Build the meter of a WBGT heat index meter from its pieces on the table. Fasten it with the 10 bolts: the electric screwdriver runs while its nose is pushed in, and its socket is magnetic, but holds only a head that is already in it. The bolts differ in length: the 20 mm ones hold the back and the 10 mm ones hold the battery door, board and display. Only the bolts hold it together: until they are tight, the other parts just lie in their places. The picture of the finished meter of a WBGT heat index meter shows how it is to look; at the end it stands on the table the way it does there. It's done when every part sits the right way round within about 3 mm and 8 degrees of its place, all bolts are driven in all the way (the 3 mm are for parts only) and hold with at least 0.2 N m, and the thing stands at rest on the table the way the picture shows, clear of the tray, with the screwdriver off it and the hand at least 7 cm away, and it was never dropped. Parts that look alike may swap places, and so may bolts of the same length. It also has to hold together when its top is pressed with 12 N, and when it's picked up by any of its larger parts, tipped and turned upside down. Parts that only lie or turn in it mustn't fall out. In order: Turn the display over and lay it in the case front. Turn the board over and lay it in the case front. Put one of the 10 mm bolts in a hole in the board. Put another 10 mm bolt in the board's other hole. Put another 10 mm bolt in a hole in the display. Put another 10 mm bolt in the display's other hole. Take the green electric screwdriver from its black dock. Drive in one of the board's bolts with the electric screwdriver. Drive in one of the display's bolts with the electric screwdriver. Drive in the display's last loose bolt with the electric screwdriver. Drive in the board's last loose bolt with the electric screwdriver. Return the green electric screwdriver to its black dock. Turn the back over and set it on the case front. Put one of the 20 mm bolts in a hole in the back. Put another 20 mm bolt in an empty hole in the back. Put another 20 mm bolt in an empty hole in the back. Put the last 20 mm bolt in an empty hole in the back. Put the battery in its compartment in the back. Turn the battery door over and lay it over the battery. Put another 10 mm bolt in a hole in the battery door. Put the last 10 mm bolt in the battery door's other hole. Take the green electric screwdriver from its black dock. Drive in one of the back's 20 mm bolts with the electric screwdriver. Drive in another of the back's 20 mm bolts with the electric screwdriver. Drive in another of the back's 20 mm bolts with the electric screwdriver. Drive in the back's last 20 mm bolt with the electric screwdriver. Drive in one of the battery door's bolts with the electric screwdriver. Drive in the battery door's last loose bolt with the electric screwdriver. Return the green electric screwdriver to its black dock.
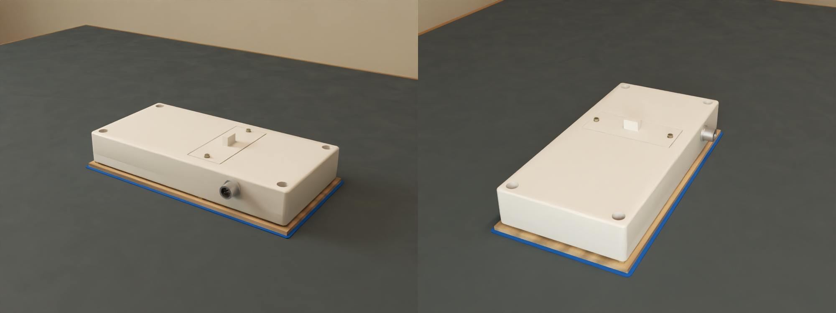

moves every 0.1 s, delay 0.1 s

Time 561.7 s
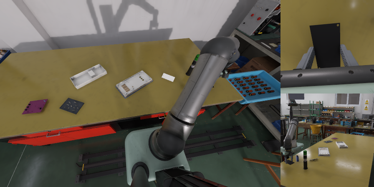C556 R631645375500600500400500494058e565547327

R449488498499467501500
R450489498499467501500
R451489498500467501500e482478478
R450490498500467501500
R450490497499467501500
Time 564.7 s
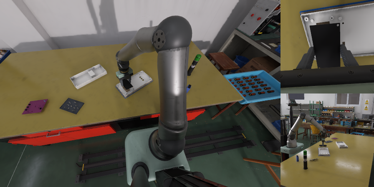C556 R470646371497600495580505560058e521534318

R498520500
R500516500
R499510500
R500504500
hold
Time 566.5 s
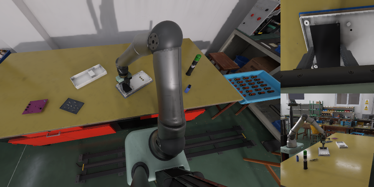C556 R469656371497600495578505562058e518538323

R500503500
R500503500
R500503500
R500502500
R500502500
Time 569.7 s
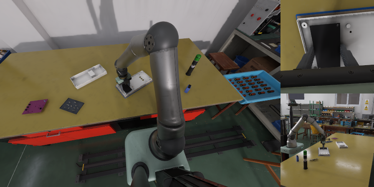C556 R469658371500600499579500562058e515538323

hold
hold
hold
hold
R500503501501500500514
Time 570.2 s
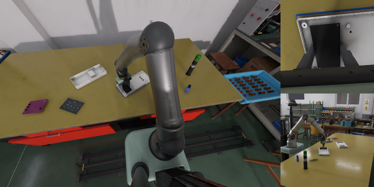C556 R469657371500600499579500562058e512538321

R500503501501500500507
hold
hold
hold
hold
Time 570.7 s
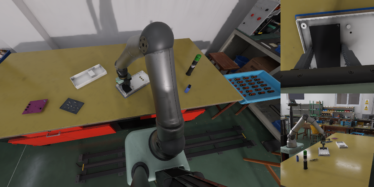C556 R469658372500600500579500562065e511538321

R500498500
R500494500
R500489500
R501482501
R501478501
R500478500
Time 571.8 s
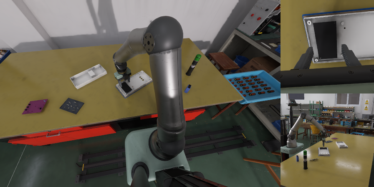C556 R469646372500600500579500562065e514533315

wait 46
B500503500
B500508500
B500515500
B500523500
B500531500
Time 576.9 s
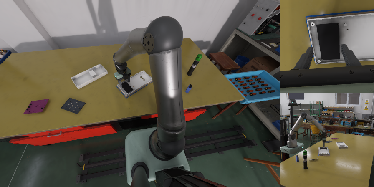C556 R469646372500600500579500562065e514533315

B500537500
B500543501
B500549501
B500554500
B500558500
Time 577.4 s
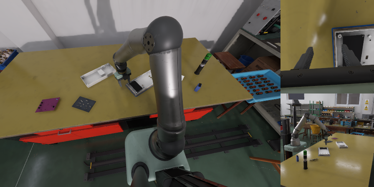C556 R469646372500600500579500562065e514533315

B500562500
B500565501
B500568501
B500570500
B501570500
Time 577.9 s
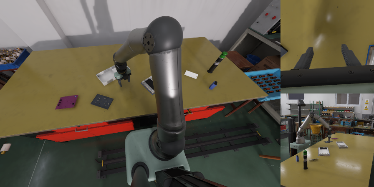C556 R469646372500600500579500562065e510533314

B501570500
B500570501
B500569501
B500567500
B500564500
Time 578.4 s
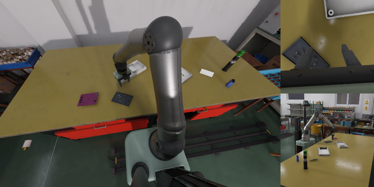C556 R469646372500600500579500562065e511533314

B500560501
B500555501
B501551500
B501546500
B500539500
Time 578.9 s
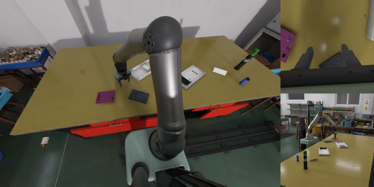C556 R469646372500600500579500562065e514533315

B500533500
B500526500
B500519500
B500511500
B500505500
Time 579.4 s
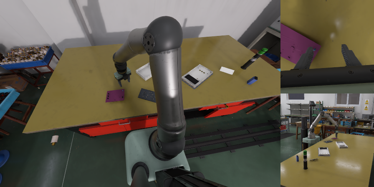C556 R469646372500600500579500562065e515533315

hold
hold
hold
hold
hold
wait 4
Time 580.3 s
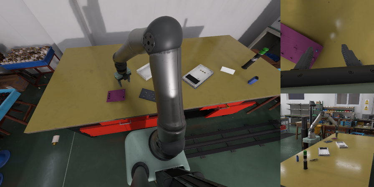C556 R469646372500600500579500562065e514533315

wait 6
R501499499500502502461
R502498495499506508500
R504496490498510516500
R505494485496514523500
R506493482493517527500
R507492481491518528500
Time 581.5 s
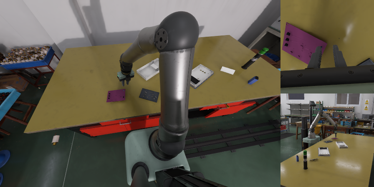C556 R471644368478598499585520550026e524529311

R507491481490518528500
R508490481488516529500
R506494482487514527500
R502505485488511522500
R497515488491507516500
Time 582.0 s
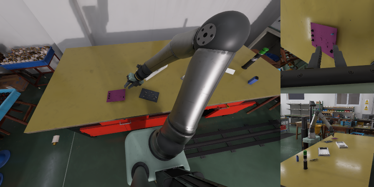C556 R475640357432573496572568514026e549530310

R494521493495503509500
R493519497
R496510499
hold
hold
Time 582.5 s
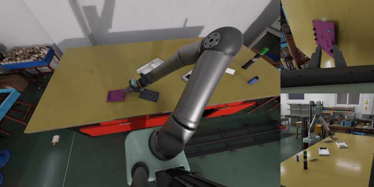C556 R472649354421562495562579504026e561541321

hold
hold
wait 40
R499506500
R497514500
R495518500
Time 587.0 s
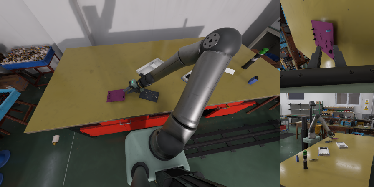C556 R472651354422562495562579504026e561542322

R495517500
R493512500500501500500
R490506500
R489501499
R490498500500500500494
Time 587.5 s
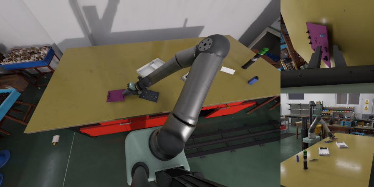C556 R468657354421562495562579503026e564550330

R491491500
R492482500500500500488
R492476499
R492475500
R491476499
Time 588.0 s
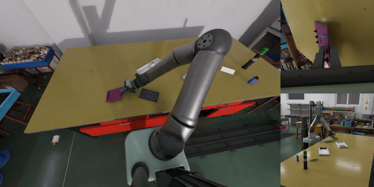C556 R463649354421562495562579503012e559544326

R491478499
R493484499
hold
hold
R500500501500500500488
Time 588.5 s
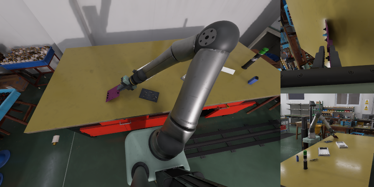C556 R460641353422562495562579503012e553537319

hold
R500500500
hold
hold
hold
hold
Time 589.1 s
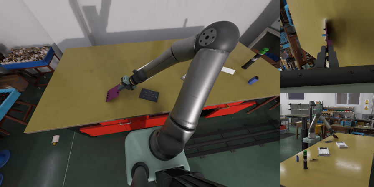C556 R460641353421561495561579503004e554537319

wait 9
R500496500
R500486500
R499476499501499497500
R498467497501496490500
R495467494502493482500
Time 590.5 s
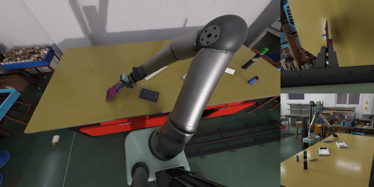C556 R460633353424565495565576505004e550532313

R491476492503491474500
R491485494505489469500
R492489495507489467500
R493492496509489468500
R492496497510489468500
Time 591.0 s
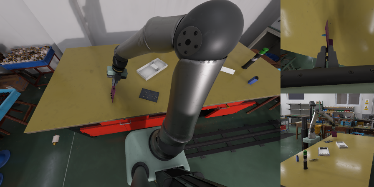C556 R456622350469595492591532524004e528522295

R491499497511489468500
R491500497512489468500
R492501498514489469500
R491504499516489470500
R490507499517488471500
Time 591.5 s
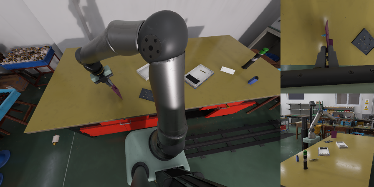C556 R451621348531593518583464544004e506528302

R489511500517488471500
R490516499517490474500
R491522499515491479500
R494526499510493485500e467525508
R497526500505497492500
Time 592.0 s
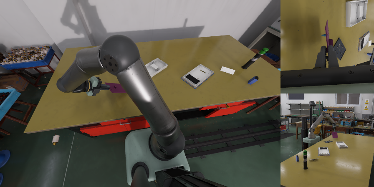C556 R446628348559566547553425540004e487538305

R499519500502499497500
R500509499
hold
hold
hold
hold
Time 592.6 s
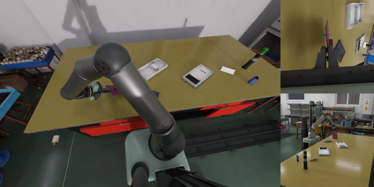C556 R445635348561562550548421538004e481544307

hold
R500501500
R500505500
R500510499
R500511499
R499508500500500500514
R499504500500500500509
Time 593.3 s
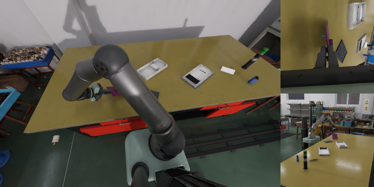C556 R445639348561562550548421538004e479546308

R500502500
hold
R500501500500500500506
R497506497
R494512495
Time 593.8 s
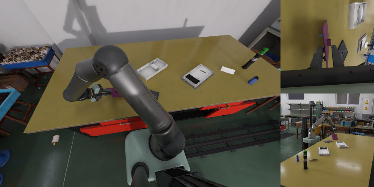C556 R445640348561562550548421538019e479546308

R493516494
R493518494
R494519495
R495518496
R496516496
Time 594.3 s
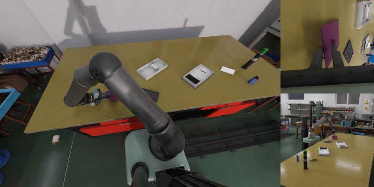C556 R442649345561561550548421538019e473552309

R496515497
R497512498
R498509497
R495505496
R493502495
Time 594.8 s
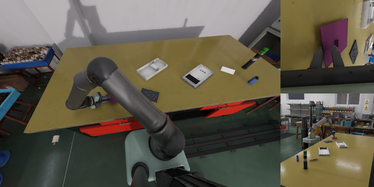C556 R440656343561561550548421538019e469557310

R492500494
R492498494
R490491493e499500499
R489482493
R490478493
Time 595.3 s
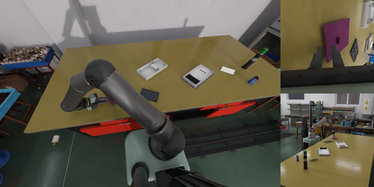C556 R435653339561562550548421538019e467558308

R492480492
R495487495
hold
hold
hold
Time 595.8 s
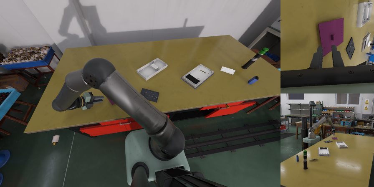C556 R432646337561562550548421538019e468555306

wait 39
R501500501499500501504
R505499503495500506500
R510497507491500512500
R514494511486500517500
R516493513483500521500
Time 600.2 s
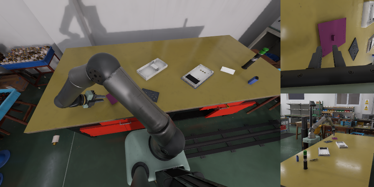C556 R434646339555570545555429544023e474550308

R518491514481500523500
R518491514481500524500
R518492515481500523500
R517496514482500522500e552489512
R512507511486500517500
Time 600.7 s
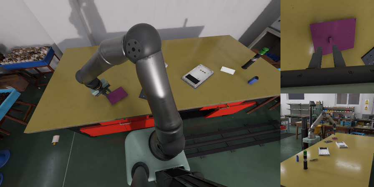C556 R444642347519597516575475561023e504535313

R508516507491500512500
R503520503495500506500
R502518501498500502500
R499511500
hold
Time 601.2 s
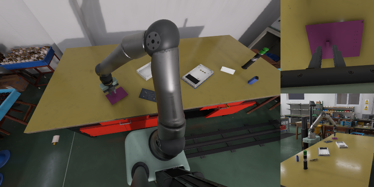C556 R448649350500600501578500563023e515536320

hold
hold
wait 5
R501502500
R501508501
R502512501
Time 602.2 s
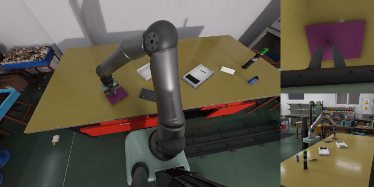C556 R448651350500600501578500563023e514537321

R501513500
R501511499
R501510500
R501507500
hold
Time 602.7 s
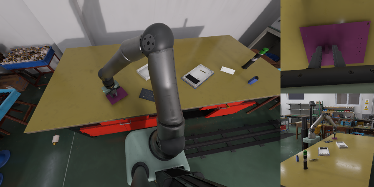C556 R449657350500600501578500563023e512539323

hold
R500500501500500500476
hold
hold
hold
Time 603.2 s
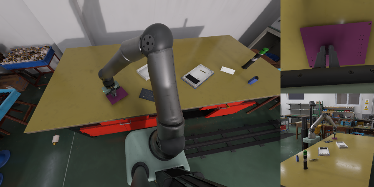C556 R449657350500600501578500563006e512540324

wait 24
R500496499
R500487499
R505479501
R515474505
R528478509e525487489
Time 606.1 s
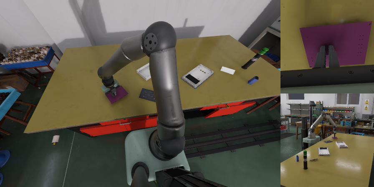C556 R450652350500600501578500563006e514537321

R540488514
R548497516
R549499516
R549499515
R549499515
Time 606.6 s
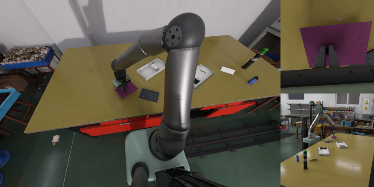C556 R471646358499600501578500563006e529531315

R550498516
R549498516500501499500e523498493
R549498515
R549498515
R549498515500500500500
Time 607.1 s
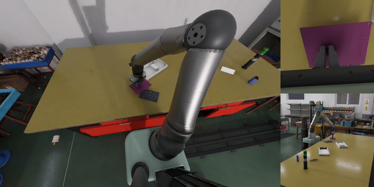C556 R498645366500600500578500562006e541529310

R549498515
R550497516
R550497517
R550497517e522505500
R549498517
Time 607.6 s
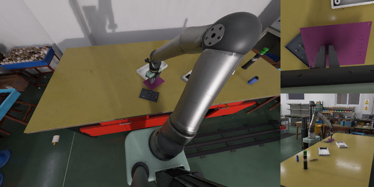C556 R526644375499600500578500562006e552529308

R550498516
R549498516
R550498515
R549498515
R548498515e523512503
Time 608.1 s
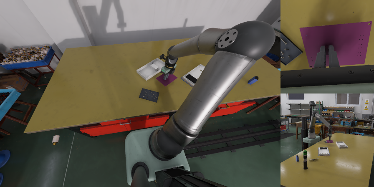C556 R553643383499600500578500562006e564534308

R549498516
R550498516500501500500
R550499516
R549499515
R549499515
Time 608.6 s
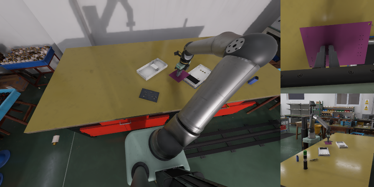C556 R583642393499600500579501562006e578543312

R548499516
R548500516e520523509
R548499515
R549497515
R549497516
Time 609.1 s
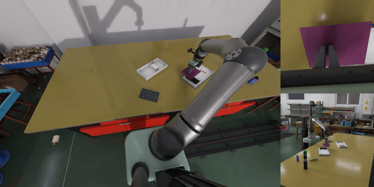C556 R607641400499600500579501562006e587553317

R549497516501501499500
R545502515
R537510512
R525518508
R512522504
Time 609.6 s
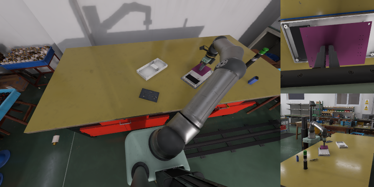C556 R632642408499600501579500561006e593572326

R503522502
R500519500
R500512499
R500505499
hold
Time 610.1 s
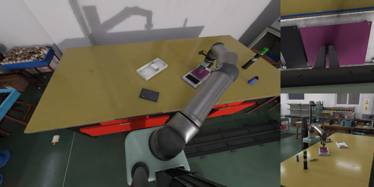C556 R635653409500600501579500561006e595578328

hold
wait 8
R500501500
R500502501
R500503501
R500502500
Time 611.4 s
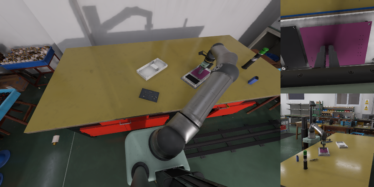C556 R635653409500600501579500561006e595578329

R500502500
R500502500
R500503500
R500503500
R499503500
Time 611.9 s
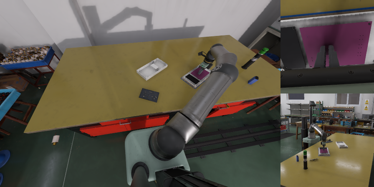C556 R635655409500600501579500561006e595579329

R499503501
R500503501
R500504501
R500505501500500500500
hold
hold
